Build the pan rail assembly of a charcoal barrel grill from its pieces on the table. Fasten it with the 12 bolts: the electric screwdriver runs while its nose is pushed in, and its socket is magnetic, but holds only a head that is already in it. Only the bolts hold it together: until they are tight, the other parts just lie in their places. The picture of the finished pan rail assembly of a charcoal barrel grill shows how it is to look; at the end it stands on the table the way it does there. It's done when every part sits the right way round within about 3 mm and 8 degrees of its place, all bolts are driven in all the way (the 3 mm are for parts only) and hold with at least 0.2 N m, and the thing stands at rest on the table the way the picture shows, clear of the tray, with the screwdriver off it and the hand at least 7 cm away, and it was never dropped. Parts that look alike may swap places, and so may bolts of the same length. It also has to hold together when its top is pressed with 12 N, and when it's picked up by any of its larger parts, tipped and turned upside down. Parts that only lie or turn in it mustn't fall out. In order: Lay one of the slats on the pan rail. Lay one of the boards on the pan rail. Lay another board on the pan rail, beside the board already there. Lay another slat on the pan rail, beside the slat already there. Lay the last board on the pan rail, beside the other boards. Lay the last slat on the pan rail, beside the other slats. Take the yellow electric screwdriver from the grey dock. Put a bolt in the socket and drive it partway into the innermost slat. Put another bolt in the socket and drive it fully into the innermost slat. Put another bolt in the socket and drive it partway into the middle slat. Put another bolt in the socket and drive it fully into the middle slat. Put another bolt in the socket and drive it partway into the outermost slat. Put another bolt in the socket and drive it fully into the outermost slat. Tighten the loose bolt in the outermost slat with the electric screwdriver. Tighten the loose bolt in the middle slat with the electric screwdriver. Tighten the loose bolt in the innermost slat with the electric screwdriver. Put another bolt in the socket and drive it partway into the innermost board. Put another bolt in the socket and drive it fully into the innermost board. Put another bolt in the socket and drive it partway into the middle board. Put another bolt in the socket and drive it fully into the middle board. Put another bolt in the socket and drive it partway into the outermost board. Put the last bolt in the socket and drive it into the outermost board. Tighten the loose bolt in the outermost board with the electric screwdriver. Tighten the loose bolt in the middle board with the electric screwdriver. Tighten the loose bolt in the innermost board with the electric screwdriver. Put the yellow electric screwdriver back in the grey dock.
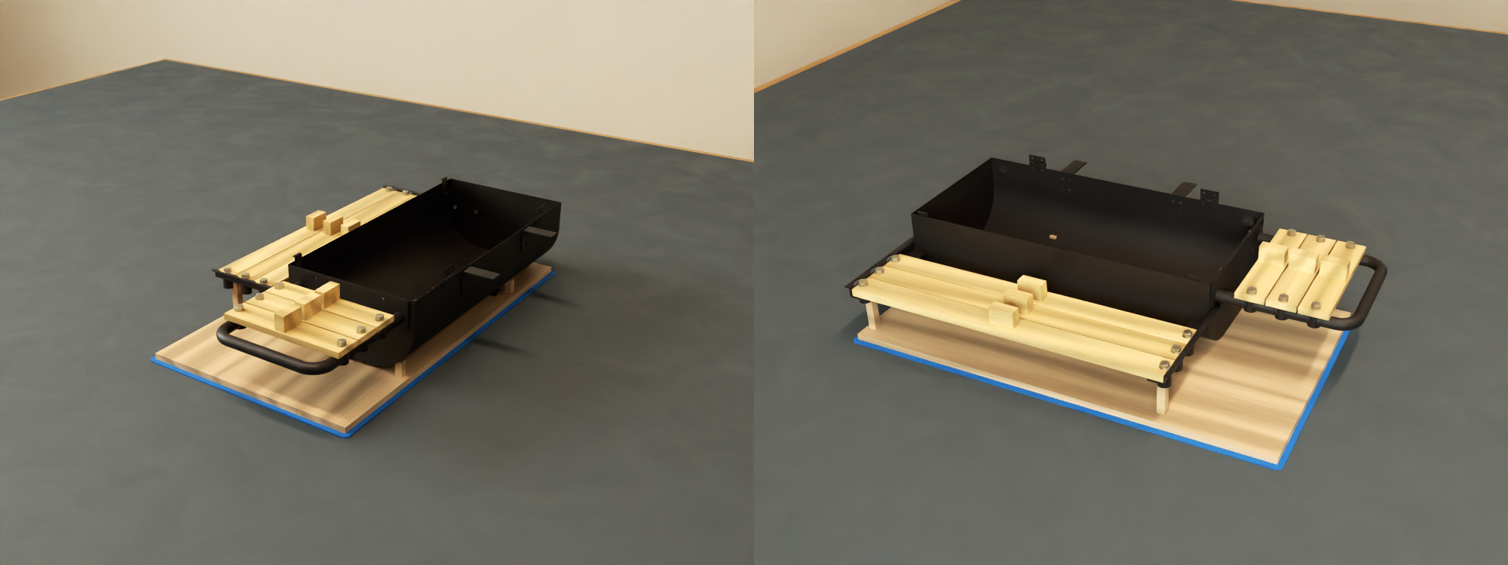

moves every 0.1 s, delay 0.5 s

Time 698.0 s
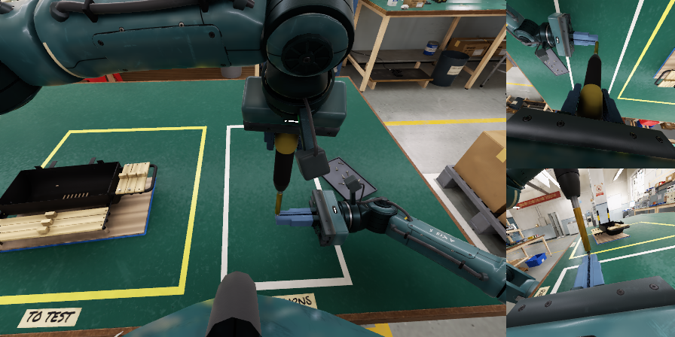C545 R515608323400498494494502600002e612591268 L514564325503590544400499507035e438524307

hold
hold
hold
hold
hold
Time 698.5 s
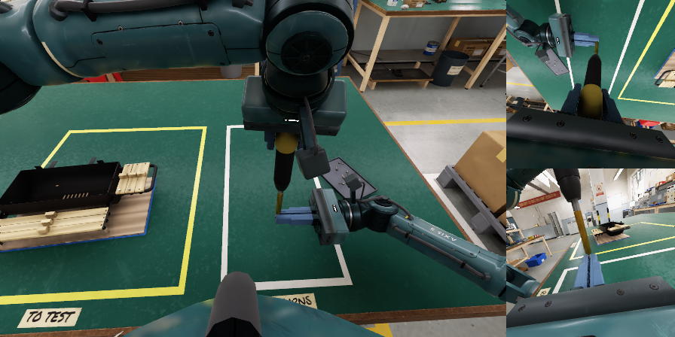C545 R514608323400498494494502600002e613590269 L515564325503590544400500508035e438523307

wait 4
R499499499
R498498499
R498498499500500501500
R499498500500500500500 L500499500
R499499500500500497500
R500499500501500494500
R501499500501500492500
R502499500501500491500
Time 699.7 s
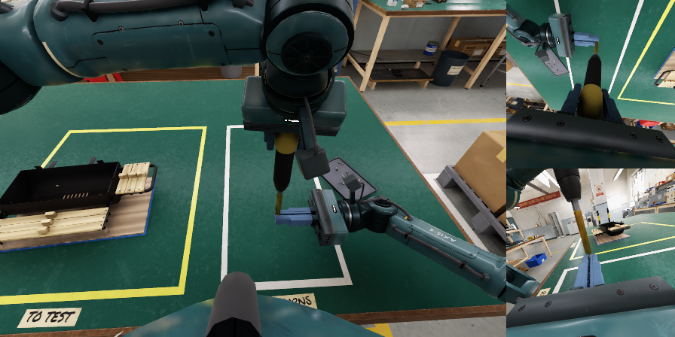C545 R514608322400498494494502600002e613590268 L514564325502590543400499507035e438524307

R503500500501500490500
R503500500500500491500
R503500500500500492500
R502500500501500494500
hold
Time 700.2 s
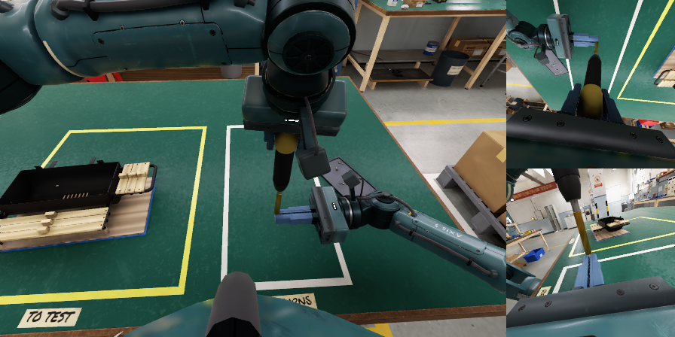C545 R514607322400507494494502600001e615588269 L514564325502590543400499507035e438523307

R500500500500500499500
hold
hold
hold
hold
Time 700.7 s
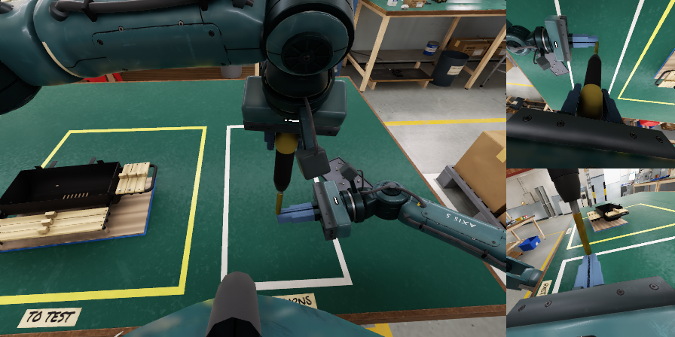C545 R515607322402521495495501600001e618581272 L515564325503590544400500507035e438524307

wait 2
L500499500501503501500
L501499499501508501500
L501500499500513500500
L501500499500517500500
L502500499500519500500
R501499500 L502500499500519501500
L502500499500519500500
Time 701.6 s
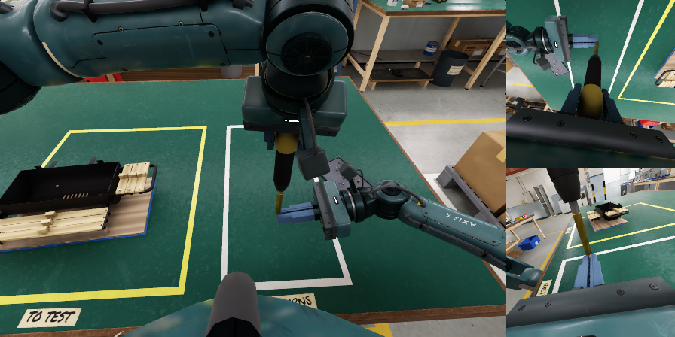C545 R515607323403522495495501600002e618581272 L515564325503590544400499509035e438524307

L501500498500519500500
L501499498500519501500
L501499498500519501500
L501500499500519501500
L501500499500519500500
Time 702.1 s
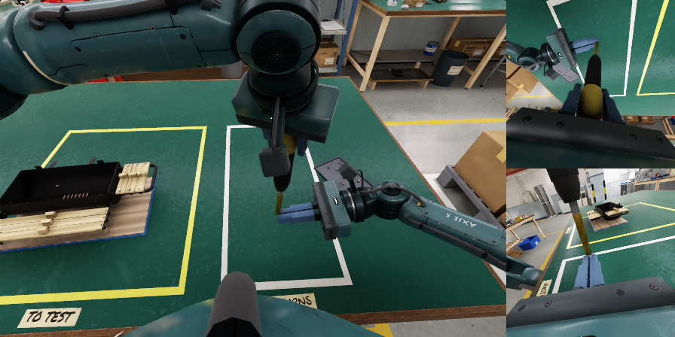C545 R515607322403522495495501600002e618581272 L515564325516590541407499537035e433526307

L501499499500519500500
L501499498500519501500e494504499
L501500498500519501500
L500500498500519500500
L500500498500519500500
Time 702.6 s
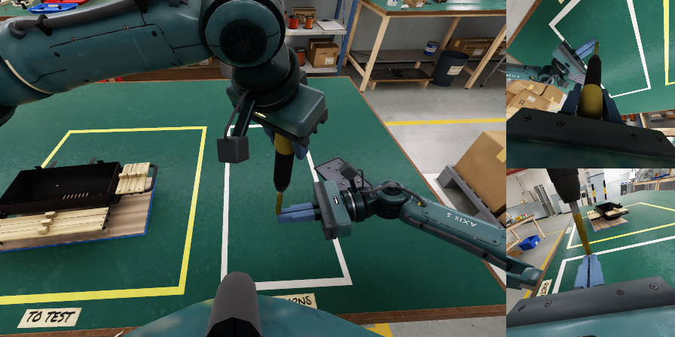C545 R515607322403522495495501600002e618581272 L516564324529590533426499567035e427531306

L501500498500519501500
L501500497500518501500
L500500498500515500500
L500499498500510500500
L500499499
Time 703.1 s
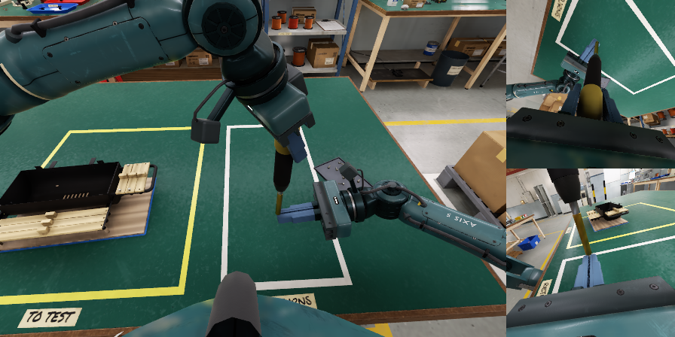C545 R515607322403522495495501600001e618581272 L516564324539590521453500588035e424534306

hold
hold
hold
hold
hold
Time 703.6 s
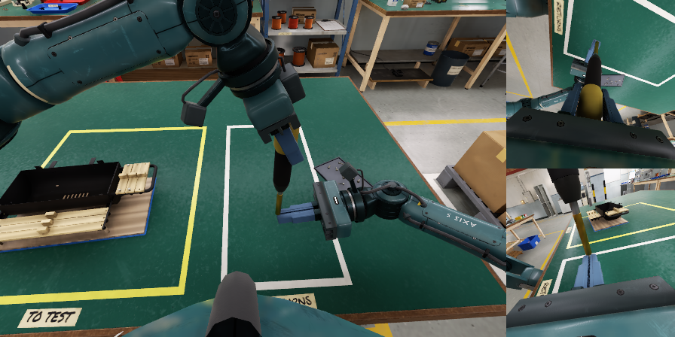C545 R515607322403522495495501600001e619581272 L517564323543590510479499598035e424537306

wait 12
R500500500500500500514
R500500500500500500508
hold
hold
hold
hold
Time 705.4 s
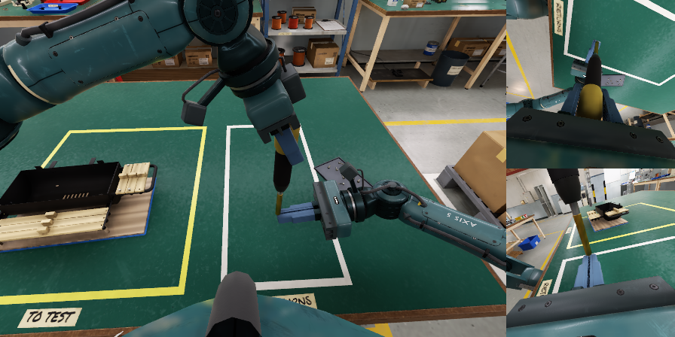C545 R515607322403522495495501600002e618581272 L517564323543590510480499598035e424537306

R503500500 L499495500
R509500500 L497487501
R516501505503499497500 L487485506
R522503513508497491500 L470490513500499500500e477496492
R525504522514494485500 L456496520
R524505528519492480500 L450499522500499500500
R524506532521490478500 L450501522500499500500
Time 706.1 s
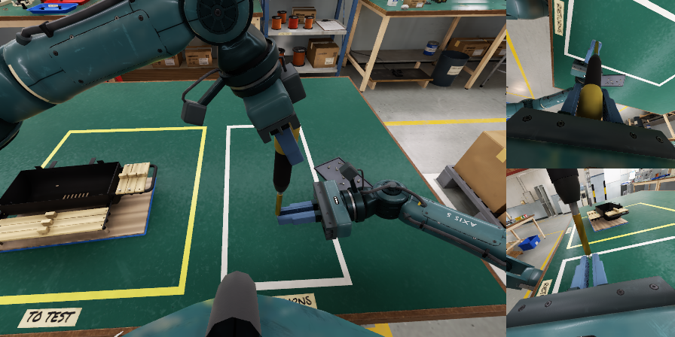C545 R516607322403522494495501600009e619581272 L517564323543590509480500598035e424537306

R525506534521489477500 L451501523
R526507535521487476500 L450500523500499500500
R527506535520486476500 L451499521500499500500e475501483
R527505534518484476500e487483526 L451499521
R527505533516483475500 L451499521500499501500
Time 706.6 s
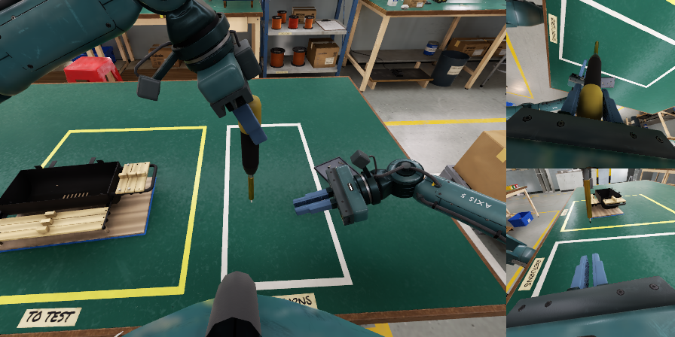C545 R526608330409540493486484598009e621575275 L501559330543590510479500598035e412537301

R527503534515482475500 L451498521500498500500
R527505533513481475500 L451500522
R527503534511479476500 L451499523500499500500
R527503534509479476500 L452500522500499501500
R527503533508479476500 L452499522
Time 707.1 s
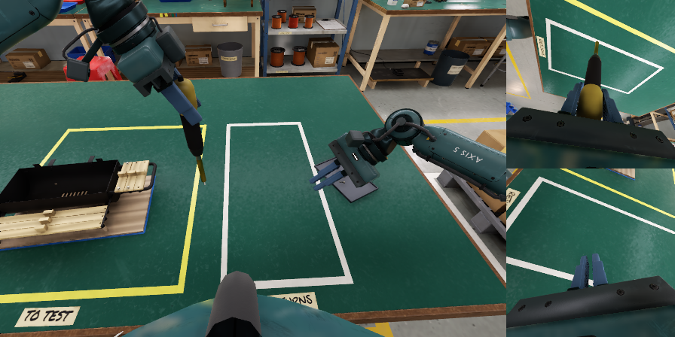C545 R539611348435576496452463580009e615567288 L475559341543590510477500597035e398538292

R525502531507481478500 L452498522500498500500
R519506524505485482500 L456500519
R512513515503490489500 L465504514
R506518508501495494500 L478509508
R502518503501498498500 L490513503
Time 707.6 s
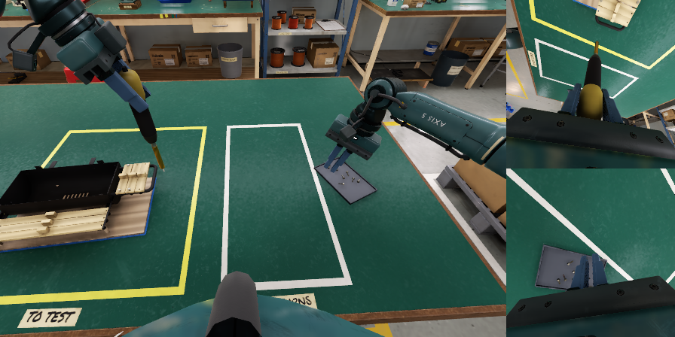C545 R553614366474596499415477548009e604560302 L449560352543590511475500597035e392540287

R500513500 L498512501
R500507499 L500506500
R500502500
hold
hold
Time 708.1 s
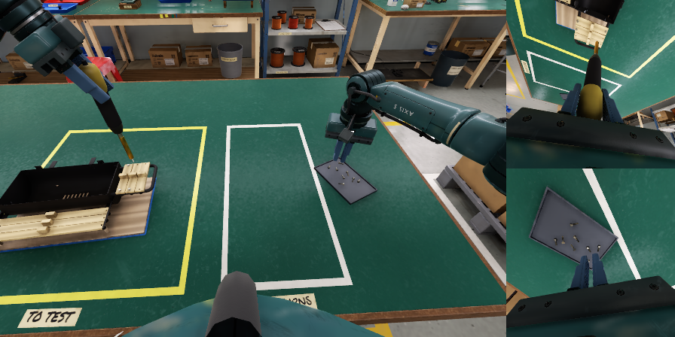C545 R561619377500600504403499525009e594557308 L429562360543589512474500597035e391540286

hold
hold
hold
hold
hold
hold
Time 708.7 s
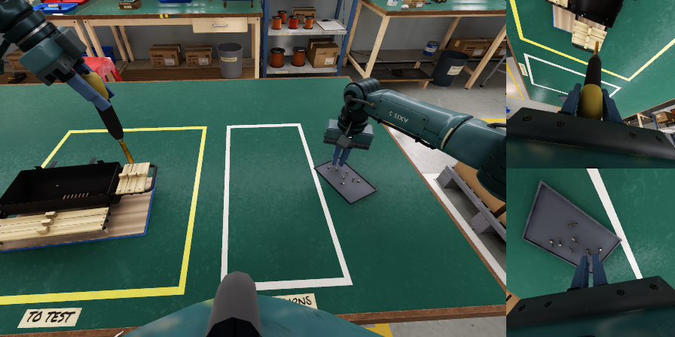C545 R561622377500600505403499525009e593559308 L428566361543590512474500596035e391541286

hold
hold
hold
hold
hold
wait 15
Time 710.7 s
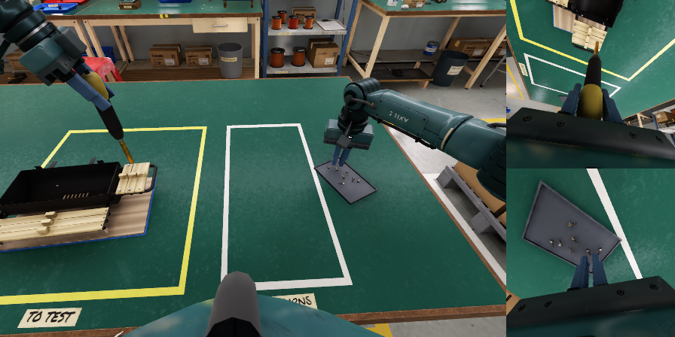C545 R561623377500600505403499525009e593559308 L428566361543590512474500596035e391541286

hold
hold
hold
hold
hold
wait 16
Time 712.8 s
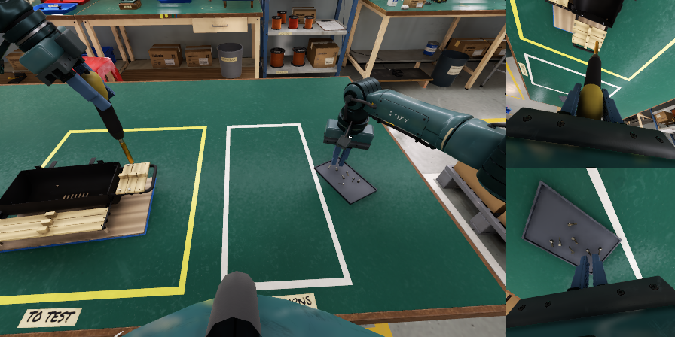C545 R561622377500600505403499525009e593559308 L428566361543590512474500596035e391541286

hold
hold
hold
hold
hold
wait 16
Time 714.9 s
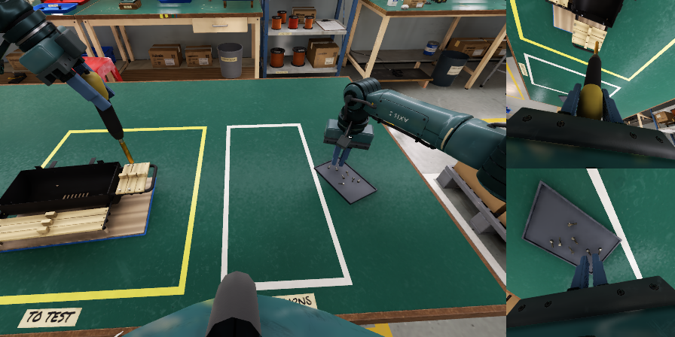C545 R561623377500600505403499525009e593559308 L428566361543590512474500596035e391541286

hold
hold
hold
hold
hold
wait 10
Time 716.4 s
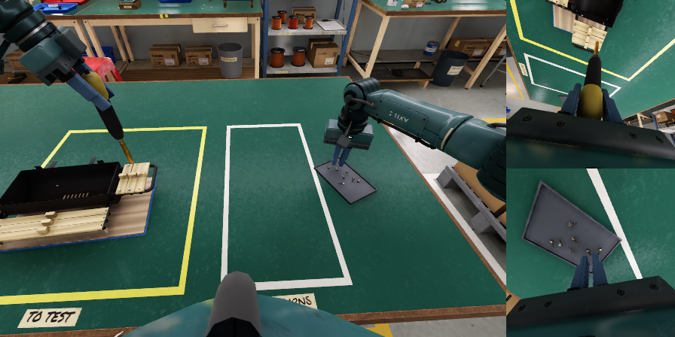C545 R561623377500600505403499525009e593559308 L428566361543590512474500596035e391541286

hold
hold
hold
hold
hold
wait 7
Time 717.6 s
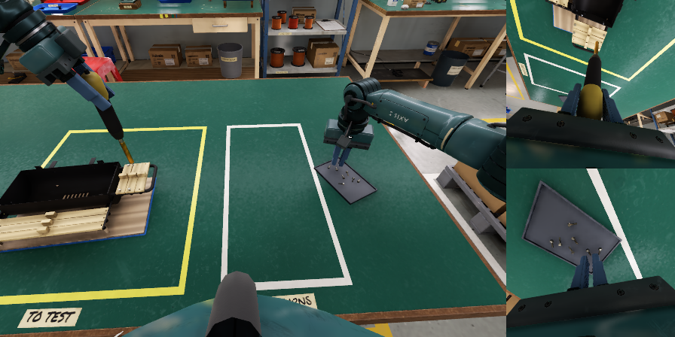C545 R561623377500600505403499525009e593559308 L428566361543590512474500596035e391541286

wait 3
L501500502
L501500505
L501501506
L500501506
L500502506
L501502505
L501501504
L500501502
